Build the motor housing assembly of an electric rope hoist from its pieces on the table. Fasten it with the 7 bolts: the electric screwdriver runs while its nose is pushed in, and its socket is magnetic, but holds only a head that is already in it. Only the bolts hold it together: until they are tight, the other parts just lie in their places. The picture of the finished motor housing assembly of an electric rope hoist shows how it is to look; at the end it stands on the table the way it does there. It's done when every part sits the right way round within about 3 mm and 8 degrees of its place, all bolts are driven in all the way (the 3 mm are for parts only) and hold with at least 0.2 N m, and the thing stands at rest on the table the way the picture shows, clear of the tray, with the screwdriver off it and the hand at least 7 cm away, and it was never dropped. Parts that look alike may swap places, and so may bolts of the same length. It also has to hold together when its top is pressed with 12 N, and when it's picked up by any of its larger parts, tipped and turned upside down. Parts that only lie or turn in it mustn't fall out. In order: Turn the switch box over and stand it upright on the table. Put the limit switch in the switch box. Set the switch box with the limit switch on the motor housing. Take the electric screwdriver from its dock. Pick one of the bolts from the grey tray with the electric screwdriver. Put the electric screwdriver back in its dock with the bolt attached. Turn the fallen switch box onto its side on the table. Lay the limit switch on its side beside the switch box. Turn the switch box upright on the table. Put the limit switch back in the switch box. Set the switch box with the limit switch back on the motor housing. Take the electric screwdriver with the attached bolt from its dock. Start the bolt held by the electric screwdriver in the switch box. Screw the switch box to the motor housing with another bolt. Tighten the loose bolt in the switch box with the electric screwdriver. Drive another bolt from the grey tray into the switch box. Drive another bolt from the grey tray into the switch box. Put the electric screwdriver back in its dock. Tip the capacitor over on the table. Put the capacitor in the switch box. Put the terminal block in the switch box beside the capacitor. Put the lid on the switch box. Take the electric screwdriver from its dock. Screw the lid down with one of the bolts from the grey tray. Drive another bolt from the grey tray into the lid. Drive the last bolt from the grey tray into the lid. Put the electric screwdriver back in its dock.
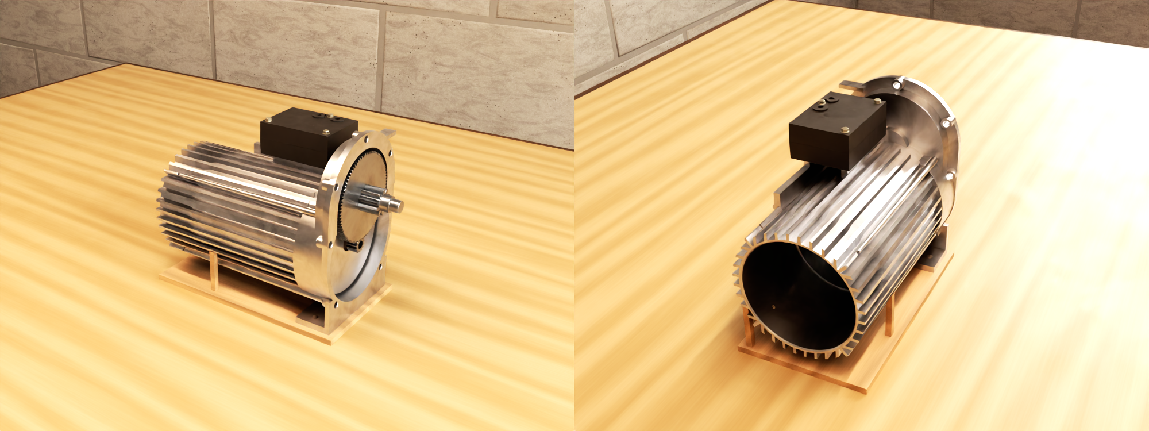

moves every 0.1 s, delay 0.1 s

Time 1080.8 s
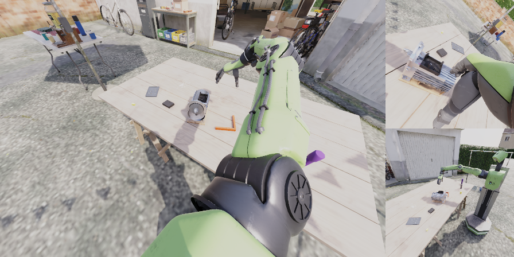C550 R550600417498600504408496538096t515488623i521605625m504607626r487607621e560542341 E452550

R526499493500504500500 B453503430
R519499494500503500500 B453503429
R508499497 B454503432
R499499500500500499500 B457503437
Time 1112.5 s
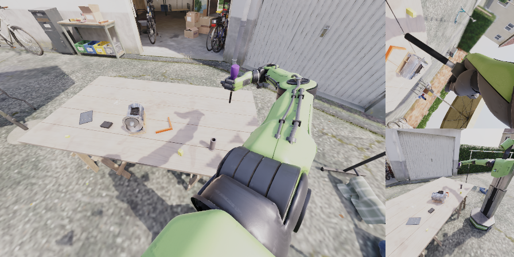C550 R541591410423518561442518421000t512560618i520549619m506543576r491537569e576560331 E452550

R513456510501504499500
R512456508501504499500
R513456505501504499500
R515456503501504499500
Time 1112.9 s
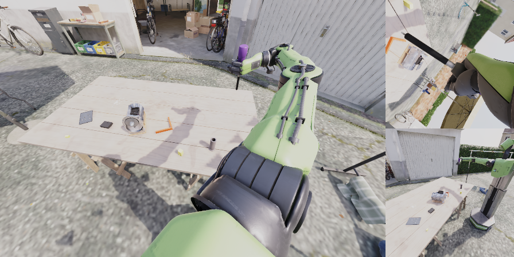C550 R547572414427519566437520425000t512560618i520549619m506543576r491537569e574551333 E452550

R515456501501505499500
R514455500501505500500
R513455497501505500500
R512458495501505500500
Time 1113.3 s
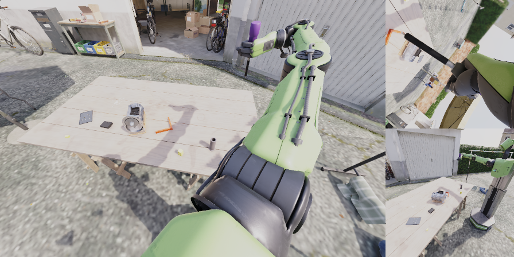C550 R554553415432518571432521429000t512560618i520549619m506543576r491537569e572543334 E452550

R510466495501504500500
R508475495500503500500
R504486497
R501496499
